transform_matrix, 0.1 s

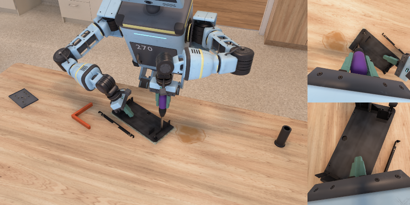R 436 -12 31, -9 53 -84, 98 17 0, 0. L 473 161 175, 1 0 -100, 0 -100 0, 34. Base. Camera 1341 382 942, -73 -22 -65, -30 95 1
right matrix: -0.145 0.985 -0.094 0.436 0.831 0.173 0.529 -0.012 0.537 -0.001 -0.843 0.031; gripper: 0.000
left matrix: 1.000 -0.001 0.006 0.473 -0.001 -1.000 0.003 0.161 0.006 -0.003 -1.000 0.175; gripper: 0.034
base: 0.000 0.000 0.000

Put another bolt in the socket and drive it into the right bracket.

right matrix: -0.145 0.985 -0.093 0.436 0.834 0.172 0.525 -0.012 0.533 -0.002 -0.846 0.026
left matrix: 1.000 -0.001 0.002 0.474 -0.001 -1.000 0.003 0.159 0.002 -0.003 -1.000 0.189; gripper: 0.025
